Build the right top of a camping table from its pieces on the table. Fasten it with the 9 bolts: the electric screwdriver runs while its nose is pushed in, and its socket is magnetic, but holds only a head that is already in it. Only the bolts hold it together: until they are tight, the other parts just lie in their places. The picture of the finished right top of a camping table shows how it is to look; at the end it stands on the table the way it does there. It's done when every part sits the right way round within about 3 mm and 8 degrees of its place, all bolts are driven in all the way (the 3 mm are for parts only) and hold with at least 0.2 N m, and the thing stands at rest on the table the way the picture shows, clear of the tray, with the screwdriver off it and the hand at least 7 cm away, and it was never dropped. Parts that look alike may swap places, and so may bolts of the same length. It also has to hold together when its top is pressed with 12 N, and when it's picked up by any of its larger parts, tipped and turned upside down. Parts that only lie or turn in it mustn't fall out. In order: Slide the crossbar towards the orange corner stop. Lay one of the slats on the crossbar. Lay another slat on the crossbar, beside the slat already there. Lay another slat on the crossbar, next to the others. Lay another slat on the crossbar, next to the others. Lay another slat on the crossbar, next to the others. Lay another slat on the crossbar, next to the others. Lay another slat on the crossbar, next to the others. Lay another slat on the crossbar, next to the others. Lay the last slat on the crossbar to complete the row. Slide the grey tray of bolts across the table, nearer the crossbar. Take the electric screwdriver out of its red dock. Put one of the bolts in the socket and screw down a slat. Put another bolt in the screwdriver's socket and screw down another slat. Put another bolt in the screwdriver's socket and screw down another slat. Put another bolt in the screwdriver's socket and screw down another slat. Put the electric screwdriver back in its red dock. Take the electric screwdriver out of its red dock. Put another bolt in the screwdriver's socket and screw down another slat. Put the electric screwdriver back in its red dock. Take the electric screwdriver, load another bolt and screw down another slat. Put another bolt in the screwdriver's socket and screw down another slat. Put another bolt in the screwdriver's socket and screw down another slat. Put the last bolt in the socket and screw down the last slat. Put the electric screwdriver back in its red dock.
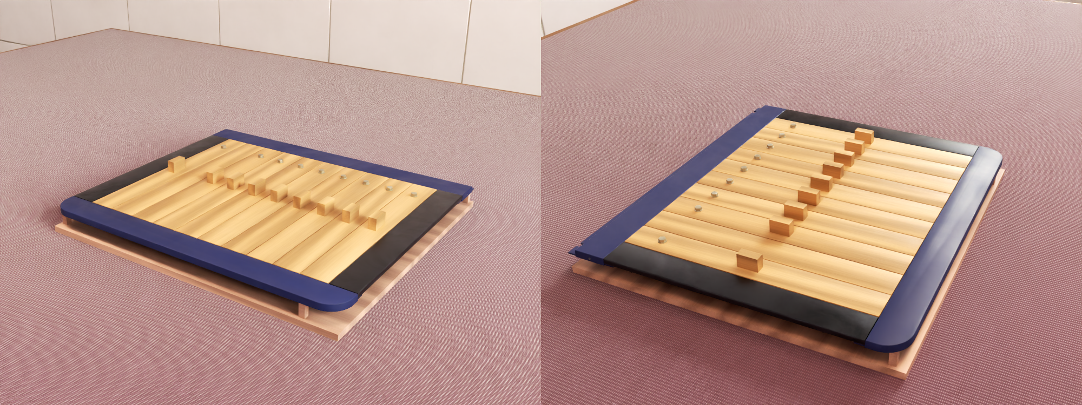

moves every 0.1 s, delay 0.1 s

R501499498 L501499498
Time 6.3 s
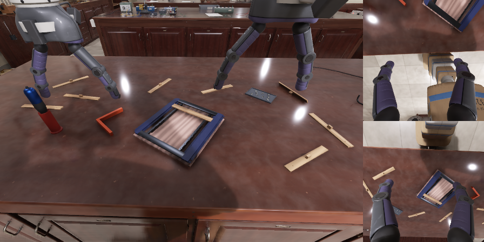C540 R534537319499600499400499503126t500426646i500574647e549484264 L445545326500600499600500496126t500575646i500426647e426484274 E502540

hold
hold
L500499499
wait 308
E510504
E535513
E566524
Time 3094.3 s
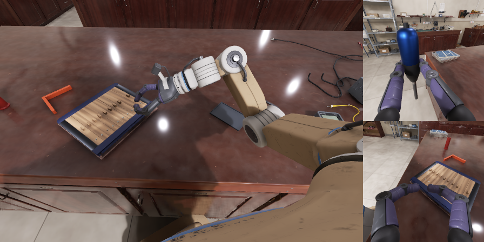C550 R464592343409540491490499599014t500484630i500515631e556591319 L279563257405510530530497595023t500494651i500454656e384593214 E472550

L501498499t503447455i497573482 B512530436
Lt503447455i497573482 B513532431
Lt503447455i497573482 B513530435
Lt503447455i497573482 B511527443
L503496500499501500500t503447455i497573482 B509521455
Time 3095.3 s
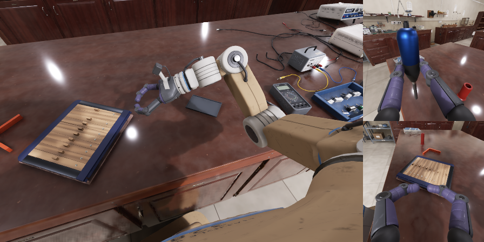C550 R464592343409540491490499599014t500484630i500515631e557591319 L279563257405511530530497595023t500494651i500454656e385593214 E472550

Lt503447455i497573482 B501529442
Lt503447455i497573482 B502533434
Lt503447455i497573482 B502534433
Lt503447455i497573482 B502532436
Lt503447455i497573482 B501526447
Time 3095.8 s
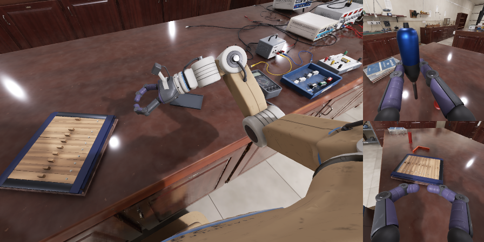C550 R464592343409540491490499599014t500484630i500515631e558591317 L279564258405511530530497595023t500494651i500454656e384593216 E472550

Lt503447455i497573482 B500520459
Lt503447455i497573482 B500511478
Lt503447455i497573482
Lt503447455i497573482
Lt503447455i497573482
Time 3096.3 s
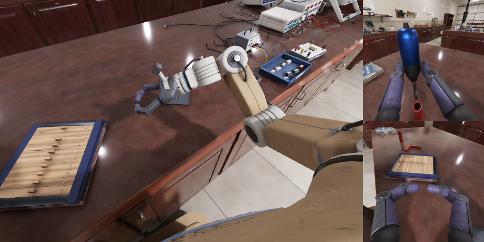C550 R464592343409540491490499599014t500484630i500515631e558591319 L279563258405511530530497595023t500494651i500454656e385593214 E472550

Lt504447455i497573482
Lt503447455i497573482
Lt504447455i497573482
Lt503447455i497573482
Lt504447455i497573482
Lt503447455i497573482
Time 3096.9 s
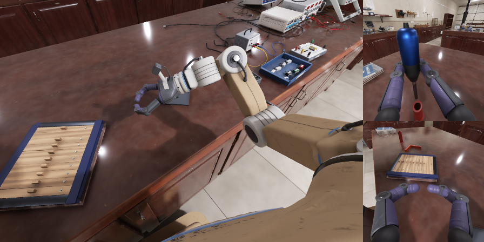C550 R464592343409540491490499599014t500484630i500515631e557591319 L279563257405511530530497595023t500494651i500454656e385593214 E472550

Lt504447455i497573482
Lt503447456i497573482
Lt504447455i497573482
Lt504447455i497573482
Lt504447455i497573482
Lt504447455i497573482
Lt504447454i497573482
Lt504447455i497573482
Lt504447454i497573482 E501500
Lt504447455i497573482 E514500
Lt504447454i497573482 E541500
Lt504447455i497573482 E576500
Lt504447454i497573482 E608500
Lt504447455i497573482 E631500
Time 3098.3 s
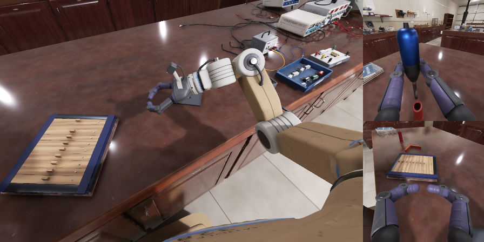C550 R485592347409540508508499600014t500484630i500515631e572591307 L287563297412511547547497588023t500494651i500454656e384593235 E483550

Lt504447454i497573482 E640500
Lt504447455i497573482 E634500
Lt504447454i497573482 E614500
Lt504447455i497573482 E581500
Lt504447454i497573482
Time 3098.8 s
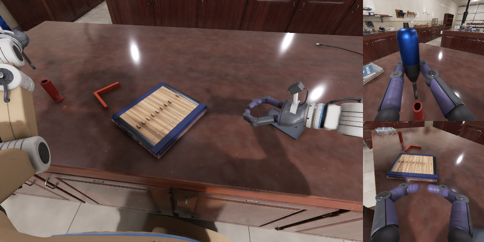C550 R555592333431540560565499576014t500484630i500515631e601591249 L365563409457511589590497544023t500494651i500454656e407593302 E519550

Lt504447455i497573482
Lt504447454i497573482
Lt504447455i497573482
Lt504447454i497573482
Lt504447455i497573482
Lt504447454i497573482
Lt504447455i497573482
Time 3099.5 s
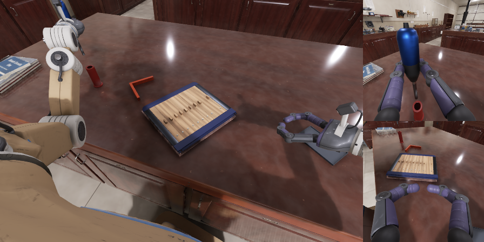C550 R570592323441540570576499565014t500484630i500515631e603591233 L395563428471511595596497529023t500494651i500454656e419593316 E528550

Lt504447454i497573482
L500499498t504447455i497573482
L500502498t504447454i497573482
L500506497t504447455i497573482
L499509497t504447454i497573482
L499511497t504447455i497573482
L499512497t504447454i497573482
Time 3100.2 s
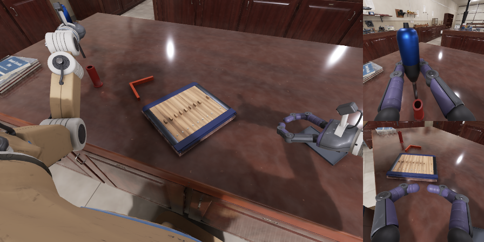C550 R570592323441540570576499565014t500484630i500515631e603591233 L395567427471511595596497529023t500494651i500454656e419594314 E528550

L499510497t504447455i497573482
L499505498t504447454i497573482
L500502498t504447455i497573482
Lt504447454i497573482
Lt504447455i497573482
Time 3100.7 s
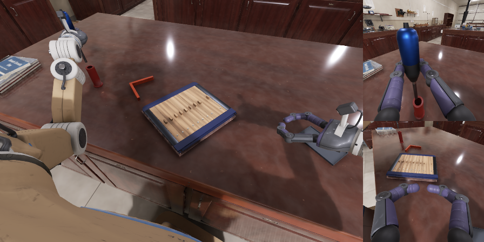C550 R570592323441540570576499565014t500484630i500515631e603591233 L394572427471511595596497529023t500494651i500454656e420596312 E528550

Lt504447454i497573482
Lt504447455i497573482
Lt504447454i497573482
Lt504447454i497573482
Lt504447454i497573482
Lt504447454i497573482
Lt504447454i497573482
Lt504447454i497573482
Lt504447454i497573482
Lt504447454i497573482
Lt504447454i497573482
Lt504447454i497573482
L501499499t504447454i497573482
L502502499500500499500t504447454i497573482
L503507498t504447454i497573482
L502511498t504447454i497573482
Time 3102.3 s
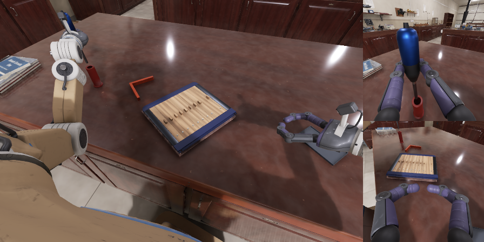C550 R570592323441540570576499565014t500484630i500515631e603591233 L395573427472511595596496529023t500494651i500454656e420596312 E528550

L502514499t504447454i497573482
L502517499t504447454i497573482
L501523498t504447453i496573482
L500528498t504447454i496573482
L501530498t504447454i496573482e501505493
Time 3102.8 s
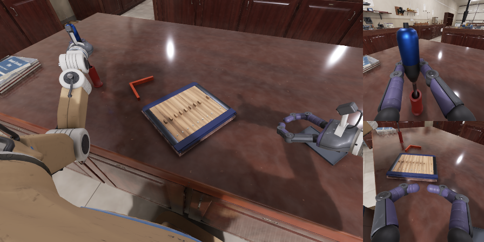C550 R570592323441540570576499565014t500484630i500515631e603591233 L395586427472511595596496529023t500494651i500454656e422600308 E528550

L501528498t504447454i496573482
L500525498t504447454i496573482
L500519499t504447454i496573482
L500512499t504447454i496573482
L501505498t504447455i496573482
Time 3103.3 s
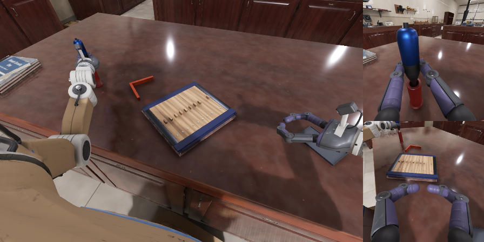C550 R570592323441540570576499565014t500484630i500515631e603591233 L395599427472511595596496529023t500494651i500454656e422601306 E528550

Lt504447454i496573482
Lt504447455i496573482
Lt504447454i496573482
Lt504447455i496573482
Lt504447454i496573482
L500498499t504447455i496573482
L500500499t504447454i496573482
L500502498t504447455i496573482
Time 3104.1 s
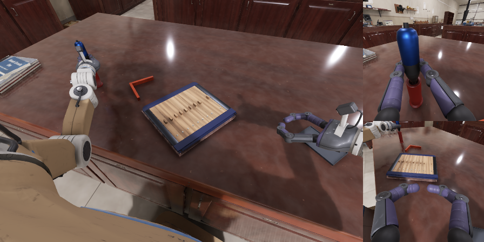C550 R570592323441540570576499565014t500484630i500515631e603591233 L395600427472511595596496529023t500494651i500454656e422602306 E528550

L500502498t504447454i496573482
L500502498t504447455i496573482
L501501498t504447454i496573482
L501501498t504447455i496573482
L500500499t504447454i496573482
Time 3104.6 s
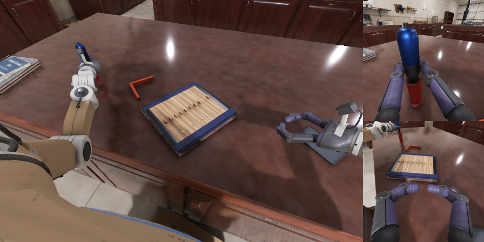C550 R570592323441540570576499565014t500484630i500515631e603591233 L395602427472511595596496529023t500494651i500454656e423602306 E528550

L500500499t504447455i496573482
Lt504447454i496573482
L501499498t504447455i496573482
L501500498t504447454i496573482
Lt504447455i496573482
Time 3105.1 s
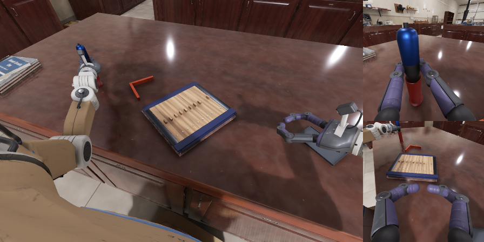C550 R570592323441540570576499565014t500484630i500515631e603591233 L395603427471511595596496529023t500494651i500454656e423602306 E528550

Lt504447454i496573482
Lt504447455i496573482
Lt504447454i496573482
Lt504447455i496573482
Lt504447454i496573482
Lt504447455i496573482
Lt504447454i496573482
Lt504447455i496573482
Lt504447454i496573482
L500499498t500470483i500529501
Lt500482491i500523501
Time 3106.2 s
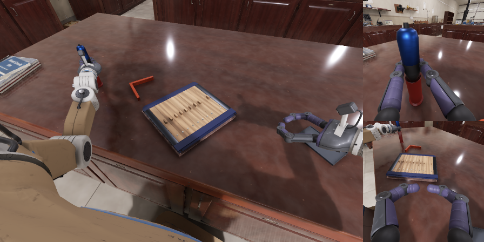C550 R570592323441540570576499565014t500484630i500515631e603591233 L395604427472511595596497529024t500494651i500453656e423602306 E528550

Lt500508502i500511501
Lt500541506i500492497
Lt500571497i500480493
Lt500565493i500473491
L501497499
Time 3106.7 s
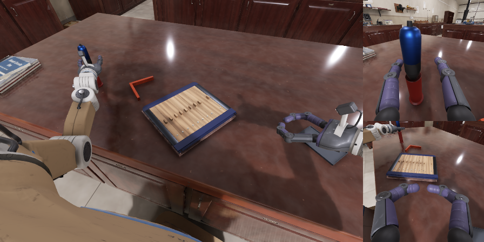C550 R570592323441540570576499565014t500484630i500515631e603591233 L395604427472512595596496529092t500548655i500440653e423602306 E528550

Lt500516494
Lt500507497i500496498
hold
hold
L501497496
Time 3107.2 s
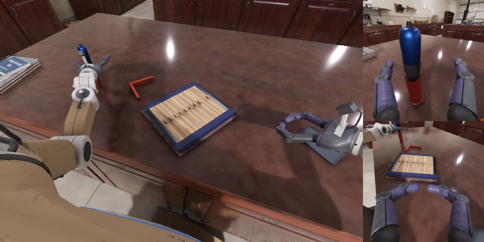C550 R570592323441540570576499565014t500484630i500515631e603591233 L395604427472511595596496529126t500575646i500426647e423602306 E528550

L503497491t500499500
L505497483
L507497476501500500500
L509497471
L510495468e501513473
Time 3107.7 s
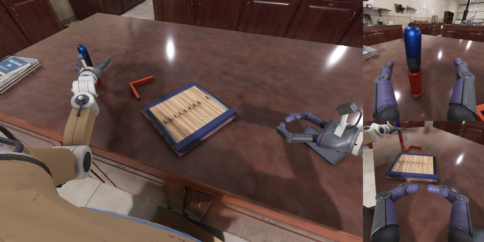C550 R570592323441540570576499565014t500484630i500515631e603591233 L397604420472511595596496529126t500574646i500426647e423605300 E528550

L509491469
L508486473
L506484480
L504485488
L502490493
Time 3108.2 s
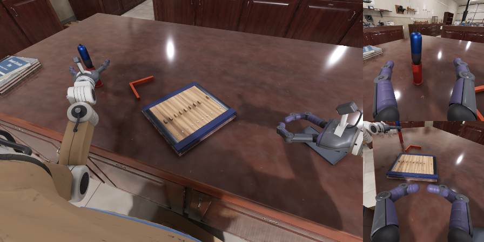C550 R570592324441540570576499565014t500484630i500515631e603591233 L401599407472511595596496529126t500574646i500426647e424611288 E528550

hold
hold
hold
hold
hold
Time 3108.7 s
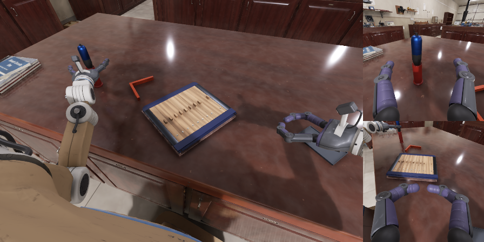C550 R570592323441540570576499565014t500484630i500515631e603591233 L402597406472511595596496529126t500574646i500426647e424611287 E528550

hold
hold
hold
hold
hold
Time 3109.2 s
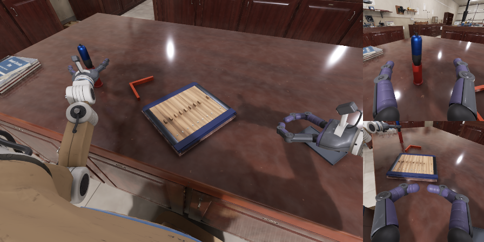C550 R570592323441540570576499565014t500484630i500515631e603591233 L402597406472511595596496529126t500574646i500426647e424611287 E528550

done
